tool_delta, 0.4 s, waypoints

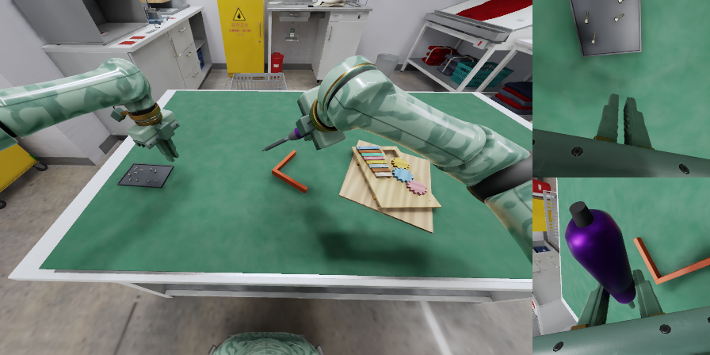R 101 264 383, -8 73 68, 40 65 -65, 31. L -285 367 398, 6 100 -2, 39 -1 92, 9. Base. Head 0 50. Camera 457, 0 76 65, 100 0 0

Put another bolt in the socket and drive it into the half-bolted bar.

R621505506485505459470 L587437538500511498501 B500500500
